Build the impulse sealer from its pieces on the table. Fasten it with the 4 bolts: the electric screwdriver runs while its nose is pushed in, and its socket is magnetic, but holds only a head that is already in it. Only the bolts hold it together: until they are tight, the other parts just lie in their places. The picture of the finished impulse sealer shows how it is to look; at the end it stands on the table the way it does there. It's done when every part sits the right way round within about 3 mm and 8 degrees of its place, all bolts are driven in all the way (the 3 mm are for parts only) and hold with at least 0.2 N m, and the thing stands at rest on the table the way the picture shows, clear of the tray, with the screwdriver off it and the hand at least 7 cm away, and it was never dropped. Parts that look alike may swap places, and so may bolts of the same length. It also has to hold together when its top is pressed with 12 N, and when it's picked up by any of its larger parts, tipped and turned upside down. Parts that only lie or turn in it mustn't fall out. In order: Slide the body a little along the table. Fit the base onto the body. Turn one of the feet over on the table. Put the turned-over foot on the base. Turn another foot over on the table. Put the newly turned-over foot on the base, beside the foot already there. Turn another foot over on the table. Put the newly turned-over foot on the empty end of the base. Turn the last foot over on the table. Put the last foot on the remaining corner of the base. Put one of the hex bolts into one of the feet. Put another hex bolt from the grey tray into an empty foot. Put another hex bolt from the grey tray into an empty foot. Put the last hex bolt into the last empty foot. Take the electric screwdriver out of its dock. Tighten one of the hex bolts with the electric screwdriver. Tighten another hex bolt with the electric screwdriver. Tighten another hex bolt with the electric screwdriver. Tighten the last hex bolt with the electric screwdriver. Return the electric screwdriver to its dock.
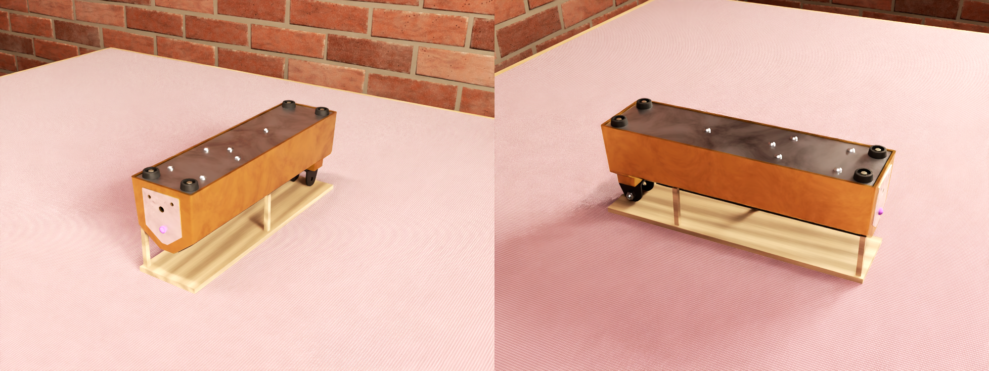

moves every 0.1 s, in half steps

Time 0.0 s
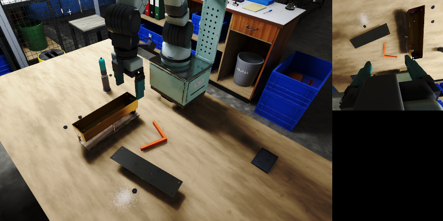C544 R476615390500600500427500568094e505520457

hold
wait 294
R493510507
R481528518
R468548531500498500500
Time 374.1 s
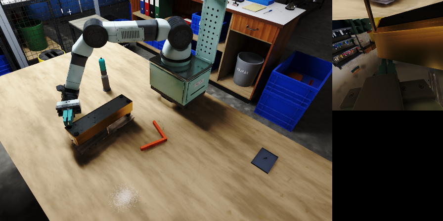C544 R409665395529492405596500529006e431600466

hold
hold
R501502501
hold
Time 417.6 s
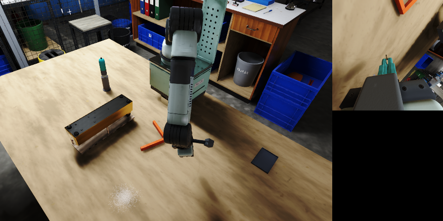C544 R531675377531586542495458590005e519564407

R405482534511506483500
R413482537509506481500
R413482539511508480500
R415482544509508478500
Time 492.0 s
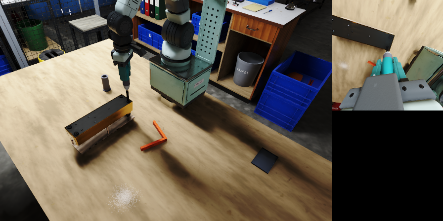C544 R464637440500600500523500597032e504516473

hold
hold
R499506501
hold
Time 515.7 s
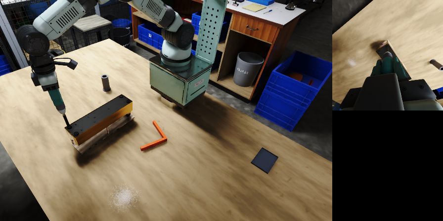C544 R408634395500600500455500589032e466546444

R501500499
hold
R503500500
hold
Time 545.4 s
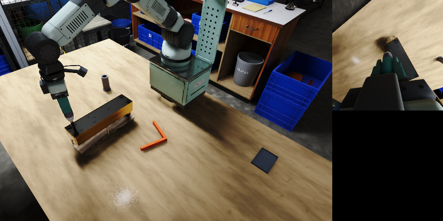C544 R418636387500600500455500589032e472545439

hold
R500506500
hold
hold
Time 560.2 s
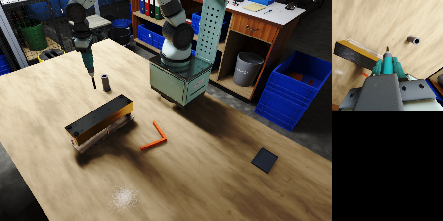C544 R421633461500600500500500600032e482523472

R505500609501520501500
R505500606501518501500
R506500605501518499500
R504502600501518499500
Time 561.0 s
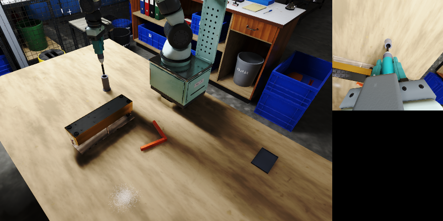C544 R422640498500600500522500597032e479523484

R499556510
R499558504
R501554501
R501550499
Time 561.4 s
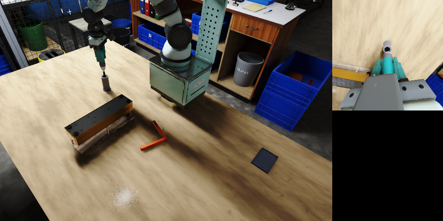C544 R422652499500600500522500597032e470528485

R500546500
R499542501
R499532499
R499524499
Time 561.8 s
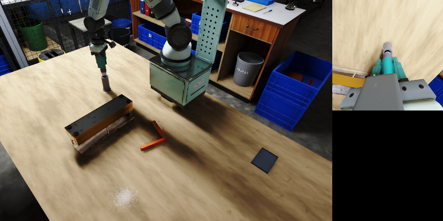C544 R422661499500600500522500597032e464532486

R500512500
R500504500
hold
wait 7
R500500500
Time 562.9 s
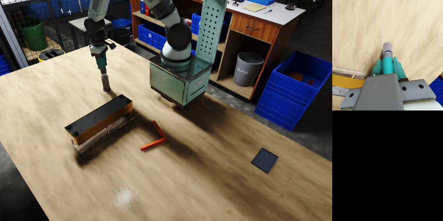C544 R422662499500600500522500597032e462533486

R500504500
R500506500
R500506500
R500506500
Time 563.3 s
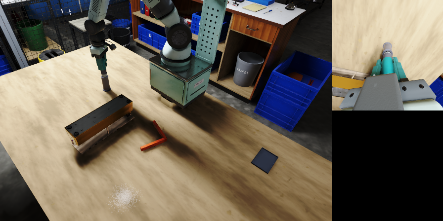C544 R422663499500600500522500597032e461534486

R500506500
R500506500
R500506500
R500498500
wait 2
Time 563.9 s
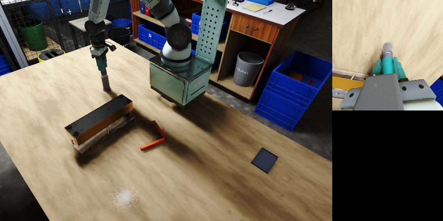C544 R422664499500600500522500597032e461535486

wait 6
R500500500500500500524
hold
hold
hold
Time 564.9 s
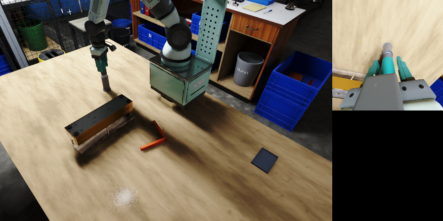C544 R422664499500600500522500597056e460535486

hold
hold
R500498500
R500490500
R500478500
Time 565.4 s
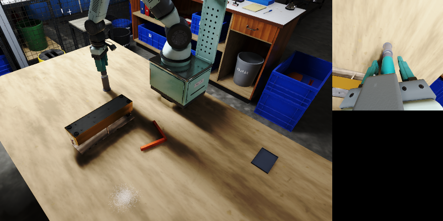C544 R422663499500600500522500597056e461534486

R499466499
R499456499
R497444500
R500432500
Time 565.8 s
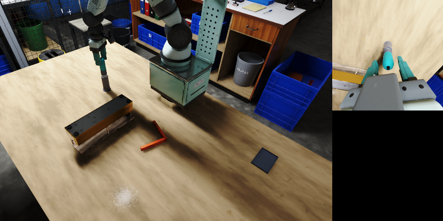C544 R421652499499600500522500597056e468529485

R501428499
R501432501
R500446500
R500468500
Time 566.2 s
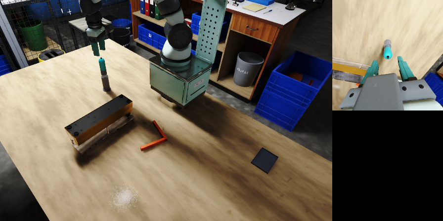C544 R422639498499600500522500597056e477523485

R500484500
R501492501
hold
hold
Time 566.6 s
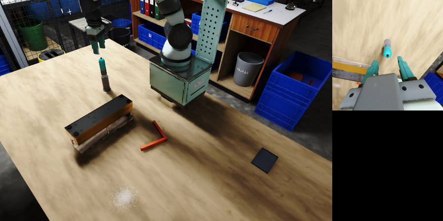C544 R422638499500600500522500597056e479523485

hold
hold
hold
hold
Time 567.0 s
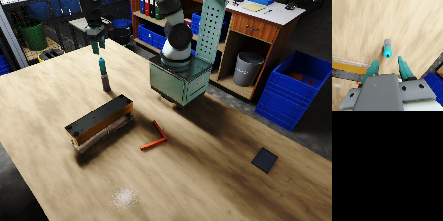C544 R422638499500600500522500597056e479523485

hold
hold
hold
hold
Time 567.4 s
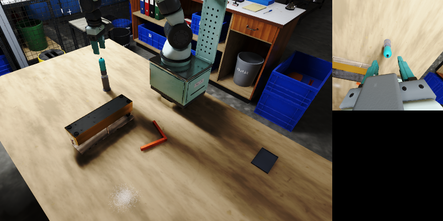C544 R422638499500600500522500597056e479523485

done
